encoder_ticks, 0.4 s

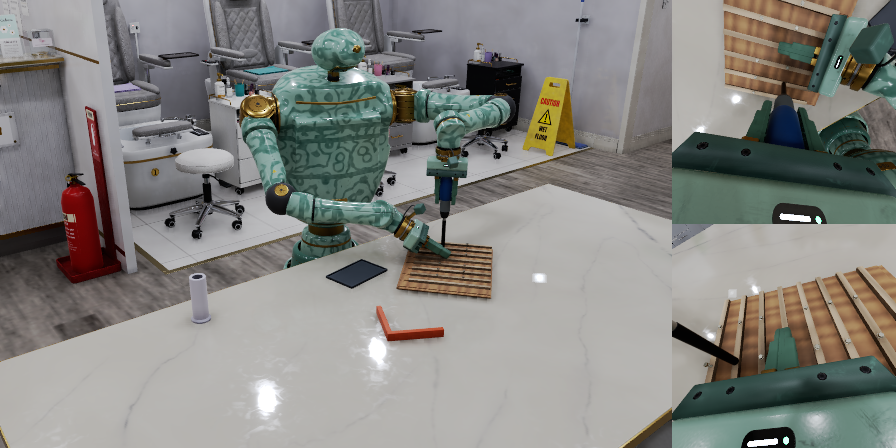R joints 65 2 -84 76 -159 31 20, 541 200 31, 43 76 -48, 87 -49 0, 0. L joints 108 52 -94 115 126 -107 68, 471 224 166, 2 -1 -100, -49 -87 0, 34. Torso joints 240. Base. Camera 2095 -575 816, -89 26 -38, 28 96 0
2791,2073,1098,2913,235,2402,2276,0,3271,2638,983,3355,3487,828,2817,34,240,0,0,2048

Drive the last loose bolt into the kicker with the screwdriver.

2793,2070,1090,2902,244,2406,2273,0,3308,2652,983,3371,3536,805,2835,0,239,0,0,2048
